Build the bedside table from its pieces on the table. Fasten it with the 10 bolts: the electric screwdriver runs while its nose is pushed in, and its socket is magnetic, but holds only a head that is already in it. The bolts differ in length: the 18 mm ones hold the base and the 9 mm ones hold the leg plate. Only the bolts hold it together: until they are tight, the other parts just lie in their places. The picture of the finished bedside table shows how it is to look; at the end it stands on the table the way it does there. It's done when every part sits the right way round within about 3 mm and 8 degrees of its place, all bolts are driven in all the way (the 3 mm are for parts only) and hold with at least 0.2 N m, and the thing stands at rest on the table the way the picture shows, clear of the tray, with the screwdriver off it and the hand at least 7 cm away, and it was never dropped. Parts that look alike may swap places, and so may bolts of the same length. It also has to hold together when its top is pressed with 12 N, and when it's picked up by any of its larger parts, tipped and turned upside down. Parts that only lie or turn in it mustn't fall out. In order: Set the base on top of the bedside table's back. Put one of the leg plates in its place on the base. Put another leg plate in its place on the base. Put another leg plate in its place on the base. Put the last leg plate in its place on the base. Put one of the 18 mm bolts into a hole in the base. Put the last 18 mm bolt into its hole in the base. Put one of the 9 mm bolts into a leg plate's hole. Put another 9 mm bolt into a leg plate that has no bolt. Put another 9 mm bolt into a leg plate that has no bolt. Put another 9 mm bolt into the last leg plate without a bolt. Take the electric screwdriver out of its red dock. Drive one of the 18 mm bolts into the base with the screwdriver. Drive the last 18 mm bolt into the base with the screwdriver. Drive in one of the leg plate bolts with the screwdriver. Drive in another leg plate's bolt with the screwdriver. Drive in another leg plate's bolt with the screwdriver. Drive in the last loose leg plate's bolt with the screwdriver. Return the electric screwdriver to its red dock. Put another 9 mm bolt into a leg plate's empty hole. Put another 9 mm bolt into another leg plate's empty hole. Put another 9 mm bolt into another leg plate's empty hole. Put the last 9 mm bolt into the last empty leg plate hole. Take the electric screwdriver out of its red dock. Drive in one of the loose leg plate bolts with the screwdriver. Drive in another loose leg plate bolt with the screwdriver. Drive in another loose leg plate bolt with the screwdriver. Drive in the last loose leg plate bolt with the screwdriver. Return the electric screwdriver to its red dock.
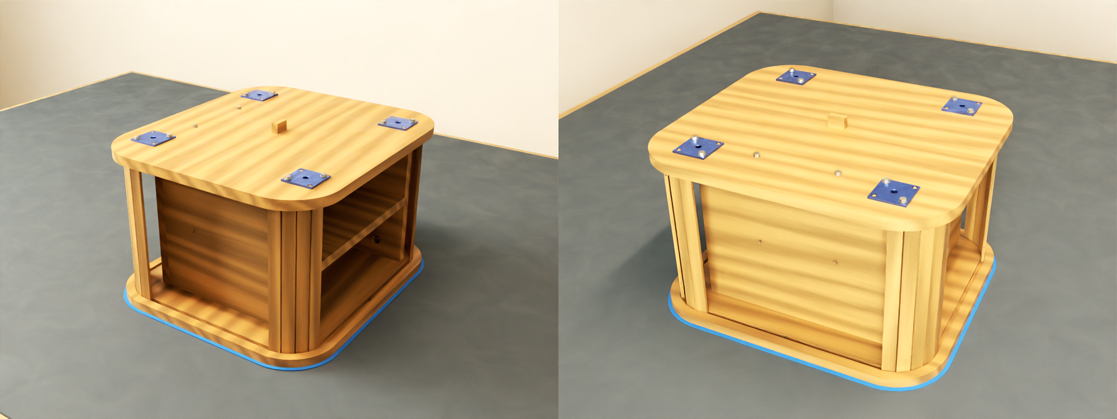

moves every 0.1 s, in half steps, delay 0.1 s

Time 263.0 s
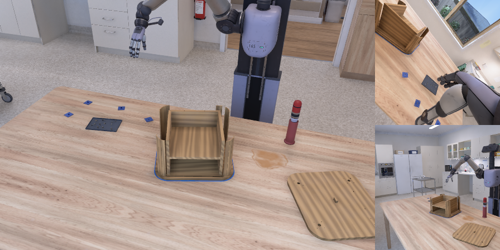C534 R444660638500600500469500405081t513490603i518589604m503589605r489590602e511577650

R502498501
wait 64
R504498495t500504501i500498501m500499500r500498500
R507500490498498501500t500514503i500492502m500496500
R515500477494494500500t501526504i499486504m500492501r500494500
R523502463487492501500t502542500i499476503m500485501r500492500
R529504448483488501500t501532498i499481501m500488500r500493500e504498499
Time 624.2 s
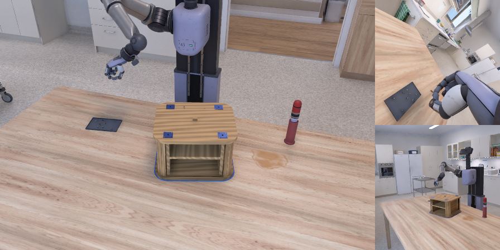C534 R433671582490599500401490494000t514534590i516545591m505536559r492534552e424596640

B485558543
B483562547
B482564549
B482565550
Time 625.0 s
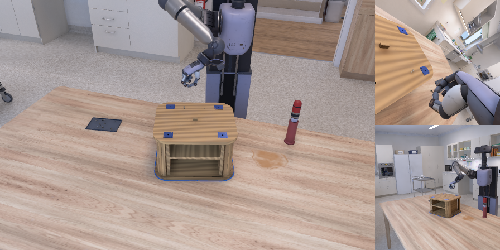C534 R512671569490599497406489469000t515534590i516545591m505536559r492534552e492596622

Rt500501500 B489542532
B492533525
B495522517
B497511509
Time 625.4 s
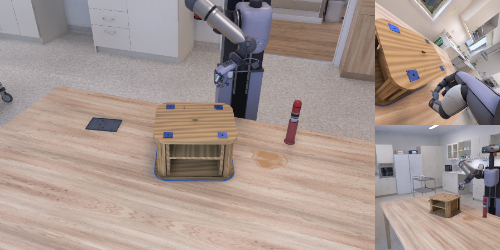C534 R540671570490599496409489460000t515534590i516545591m505536559r492534552e512596621

hold
hold
hold
hold
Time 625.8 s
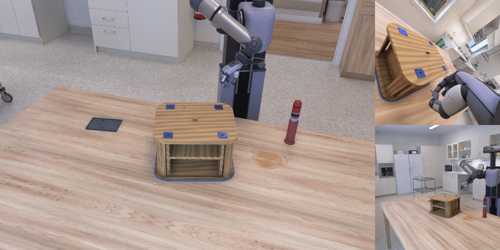C534 R542671570491599496409490459000t515534590i516545591m505536559r492534552e513596621

hold
hold
hold
hold
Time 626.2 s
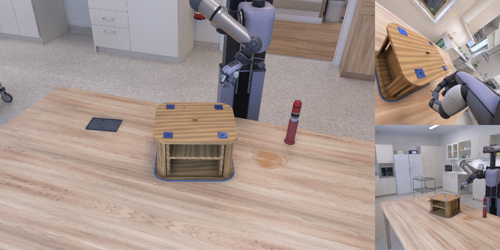C534 R542671570490599496409490459000t515534590i516545591m505536559r492534552e513596621

hold
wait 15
R500500500502498501500
R493502496501492502500
R483506487505482504500
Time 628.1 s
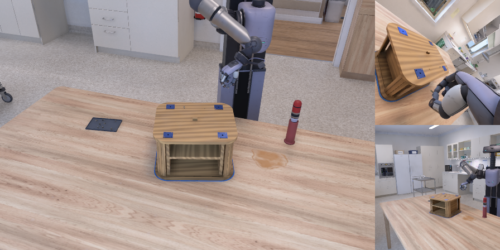C534 R542671570490599497410490458000t515534590i516545591m505536559r492534552e513596621

R467510476510470507500
R453516468516460511500
R442522461519450514500
R435524457521442514500
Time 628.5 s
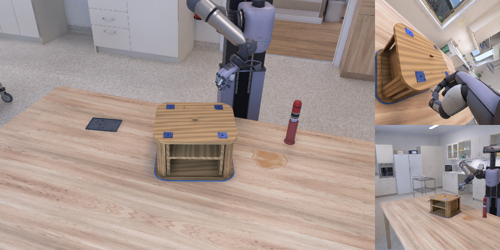C534 R535674565486599502420489441000t515534590i516545591m505536559r492534552e509598623

R432524454521438514500
R430522453521436514500
R429524455521436514500
R431526458521440514500
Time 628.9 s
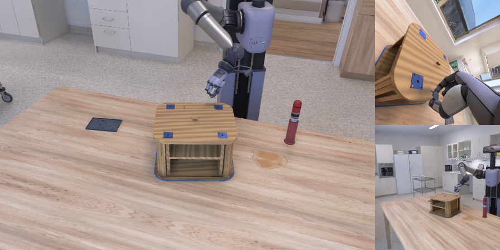C534 R524678558477597507445493417000t515534590i516545591m505536559r492534552e503601626

R435526459521444514500
R445520466517452513500
R461514475512464510500
R475508485507476506500
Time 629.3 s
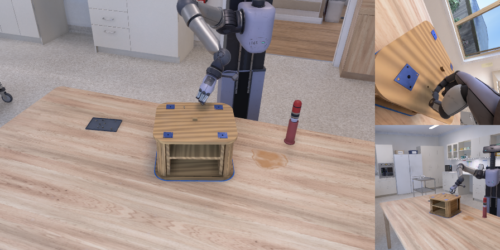C534 R513681551468594509471500404000t515534590i516545591m505536559r492534552e500604628

hold
hold
hold
hold
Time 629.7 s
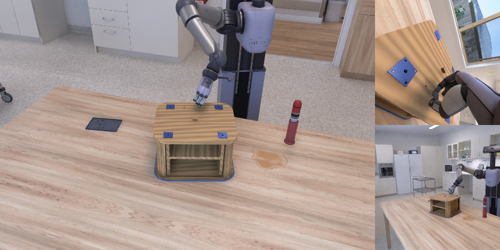C534 R512682551467594509475500403000t515534590i516545591m505536559r492534552e499605628

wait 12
Rt500501499
hold
hold
hold
hold
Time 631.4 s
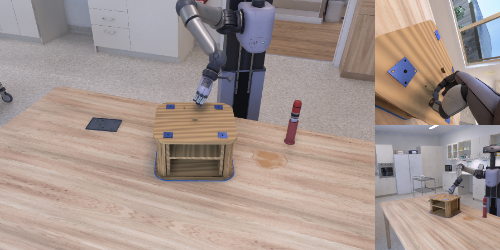C534 R512682551467594509475500403000t515534590i516545591m505536559r492534552e499605628

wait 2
R504500501
R504502499
R506504500
R506506500
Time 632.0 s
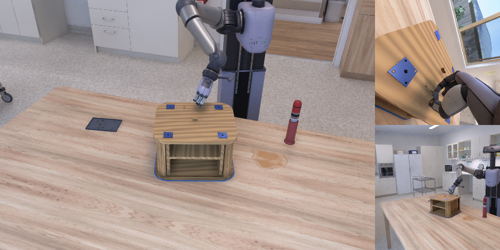C534 R512682551467594509475500403000t515534590i516545591m505536559r492534552e499605627

R506508500
hold
R504504501
hold
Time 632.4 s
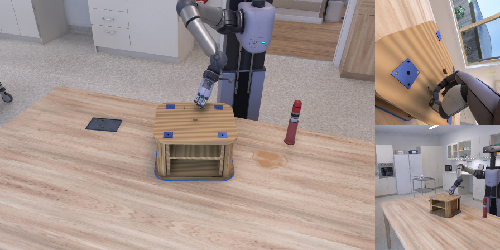C534 R513683550467594509475500403000t515534590i516545591m505536559r492534552e500605627

hold
hold
hold
hold
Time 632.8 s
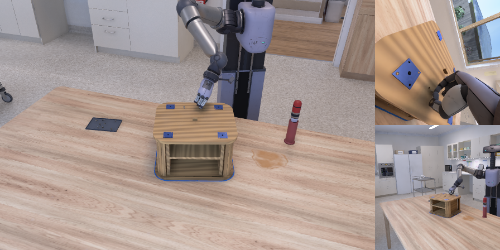C534 R513684550467594509475500403000t515534590i516545591m505536559r492534552e500605627

hold
hold
hold
hold
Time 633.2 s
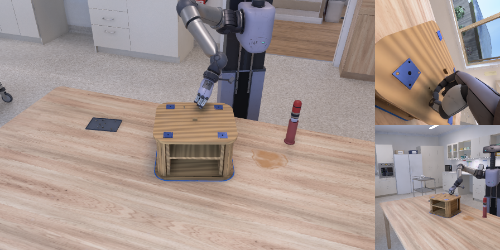C534 R513684550467594509475500403000t515534590i516545591m505536559r492534552e500605627

hold
hold
hold
hold
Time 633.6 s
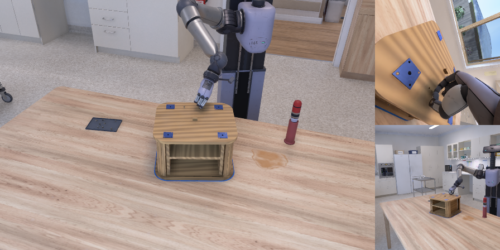C534 R513684550467594509475500403000t515534590i516545591m505536559r492534552e500605627

hold
hold
hold
hold
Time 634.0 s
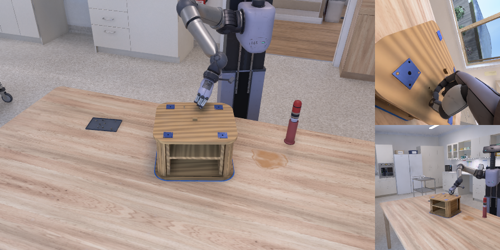C534 R513684550467594509475500403000t515534590i516545591m505536559r492534552e500605627

hold
hold
Rt500502499i500498499
R502498501t501504498i501496498m500501498r500500498
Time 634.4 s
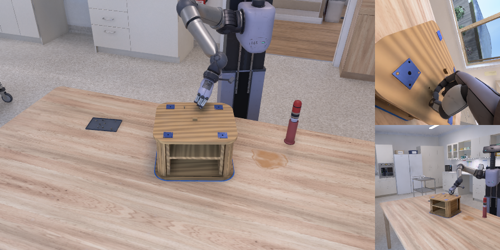C534 R513684550467594509475500403000t515534590i516545591m505536559r492534552e500605627

R504498499502500501500m500500497
Rr500500498
R507500498m500500497r500500498
R506500500r500500498
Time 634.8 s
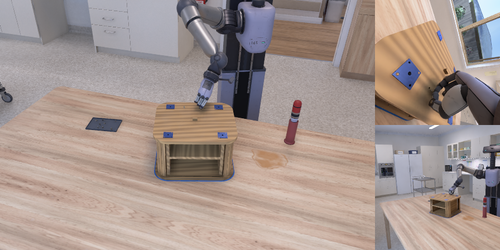C534 R514684550467594510475501403000t515534590i516545591m505536556r492535550e500605626

R508500500m500500498
Rm500501498r500501498
R506500500
R506500500
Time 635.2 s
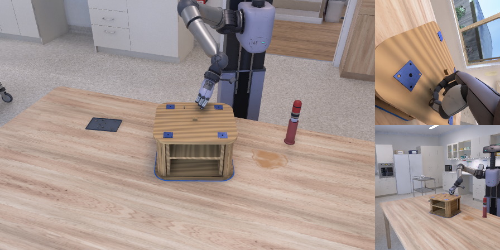C534 R514684550467594510475501403000t515534590i516545591m505538553r492535548e501605626

R506500500r499501499
R506500500
R506500502499500502500
R504500501501500504500
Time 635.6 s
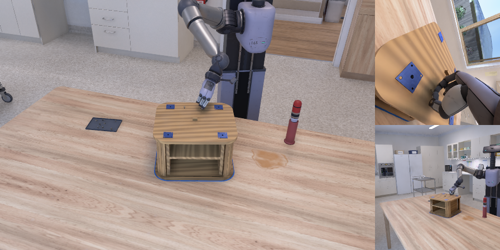C534 R515684550466594510475501403000t515534590i516545591m505538553r491536547e501605625

R506500502502500509500
R506500500503500511500
R506498500503500511500
R506498500503500513500
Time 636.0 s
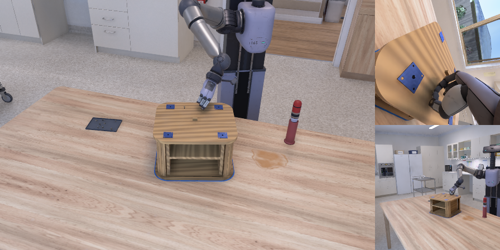C534 R515684550463592511475501403000t515534590i516545591m505538553r491536547e504604623

R504498499504500516500
R506498500505500518500
R506498500507500521500t501505498e527500478
R506498500506500522500
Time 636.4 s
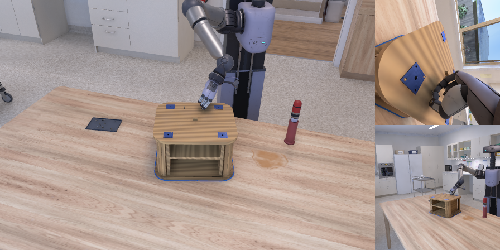C534 R515684550455588513475501403000t515534590i516545591m505538553r491536547e507603621

R506498500507500527500
R506500500506500529500
R506500500508500531500
R506500500508500531500
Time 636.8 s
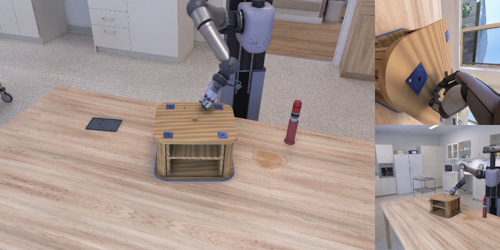C534 R516684550443581516474501403000t515534590i516545591m505538553r491536547e513603616

R506500500510500532500
R507500498510500532500
R507500498509500534500
R507502498507500533500
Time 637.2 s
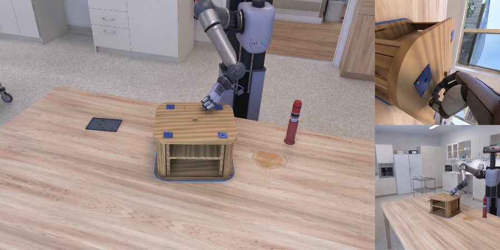C534 R516683550430569520474501403000t515534590i516545591m505538553r491536547e521604612

R506502500508500531500
R506500500508500529500
R506500500508500529500
R504500499507500527500
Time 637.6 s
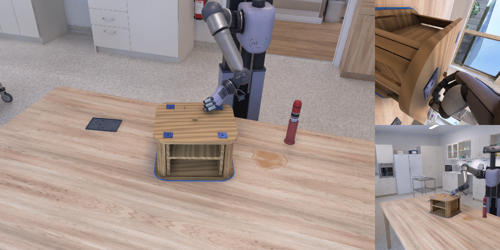C534 R516683549420555522474501403000t515534590i516545591m505538553r491536547e528606608

R504500501506500524500
R504500501504500522500
R504500501505500520500
R504500501504500516500
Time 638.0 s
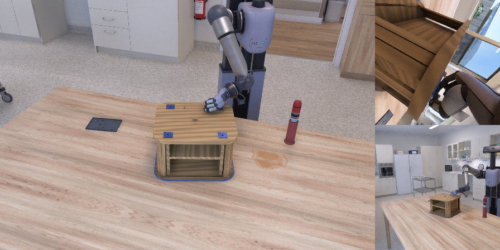C534 R516683549413543524474501403000t515534590i516545591m505538553r491536547e534608606

R504500501504500514500
hold
R502500501502500507500
R500500500501500504500
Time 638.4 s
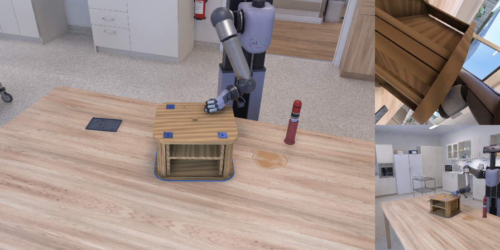C534 R517683549410537525474501403000t515534590i516545591m505538553r491536547e536610605

hold
R501498502
hold
hold
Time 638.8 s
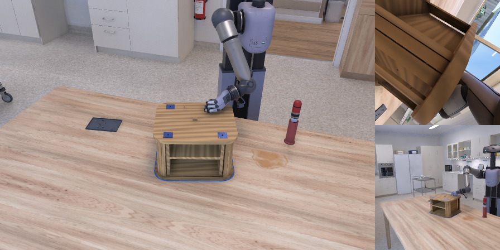C534 R517683549410535525474501403000t515534590i516545591m505538553r491536547e536610604

hold
hold
R502500501
hold
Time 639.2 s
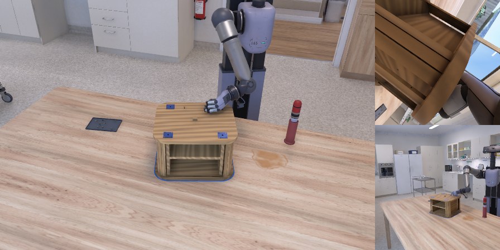C534 R517683549410535525474501403000t515534590i516545591m505538553r491536547e536610604

hold
hold
hold
hold
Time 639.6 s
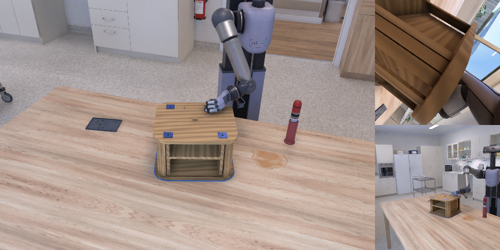C534 R517683549410535525474501403000t515534590i516545591m505538553r491536547e536610604

Rt500502499i500498499
Rt500499500i500501500
Rt500498500i500502500
Rt500497500i500503500
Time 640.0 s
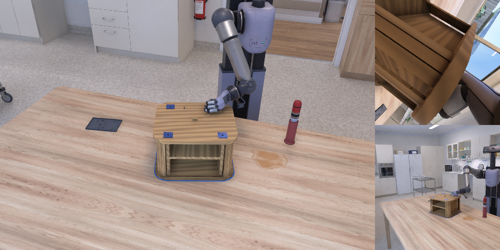C534 R517683549410535525474501403000t515534590i516545591m505538553r491536547e536610604

Rt500495500i499505500
Rt500490500i499510500m500499503r500499502
Rt500489501i498511500m500499506r500499504
R501498502t500489501i498510500m500498506r500500505
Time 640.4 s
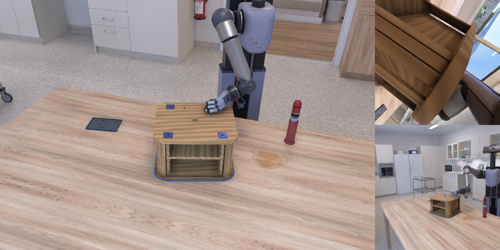C534 R517683549410535525474501403005t514527590i515552591m505537554r491536548e536610604

Rt500492500i499504500m500500505r501499505
Ri500499501m500500504r501499504
Rt501498500r500499503
Rt500503500i500498500r500499502
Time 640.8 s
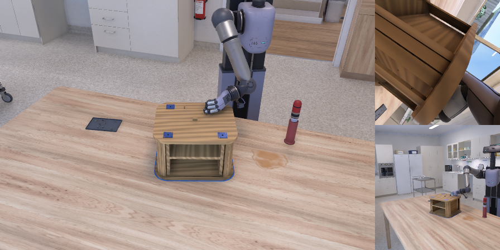C534 R517683549410535525474501403016t514518590i514557592m505536561r492534554e536610604

Rt500505499
Rt500505500
R502492501
R502486501t500500501m500500501
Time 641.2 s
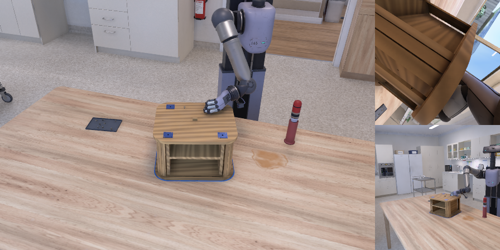C534 R517683549410535525474501403011t514523590i514556591m505536562r492534555e536610604

R499480502499500498500t500499500i500498500
R499478504498500493500t500504498i501494498m500500499r500500499
R495478505495500482500t501510496i502489495m500500497r500500497
R492480506490500468500t502515494i503486493
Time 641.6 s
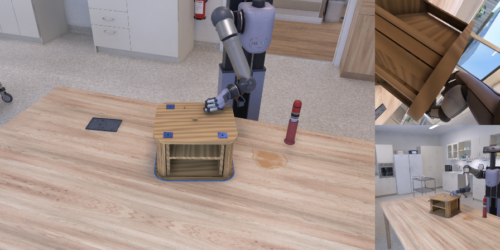C534 R516681549411538524474501403005t514526589i515551590m506536561r492534554e534607606

R488480507488500455500i502490496m500500497
R483482508485500444500t499494503i498506504m500500502r500500503
R481482507482500437500t499493503i498509505e393472562
R481484509482500433500t499495502i498507504
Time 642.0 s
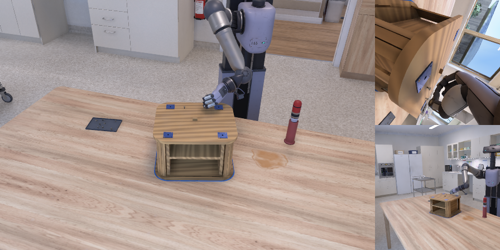C534 R514679550422559522474501403000t515531588i516547589m506536560r492534554e522601613

R481484507481500434500t500499502
R483486508484500439500t500499502
R488488507487500451500t500501501i500498500
R491490504489500464500t500500501i500499500
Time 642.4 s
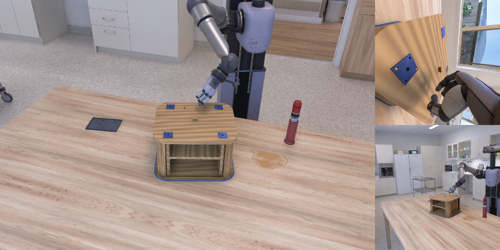C534 R512678551447584515474501403004t515527591i515551591m506536562r492534556e506601624

R495494503492500477500t500501500
hold
hold
hold
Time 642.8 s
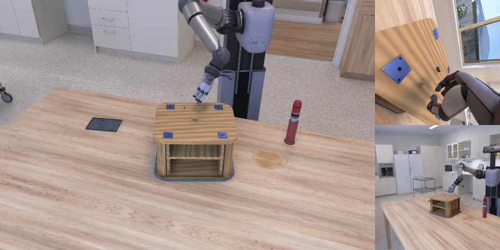C534 R511677551459590511475501403003t515528591i515550591m506536562r492534556e501602627

hold
hold
hold
hold
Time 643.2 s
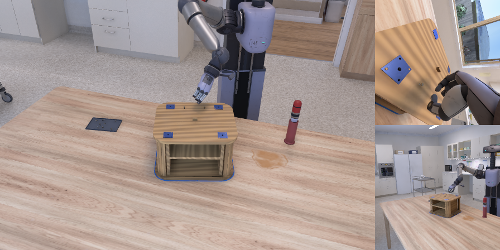C534 R511677551459591511475501403003t515528591i515550591m506536562r492534556e501602627

hold
hold
hold
hold
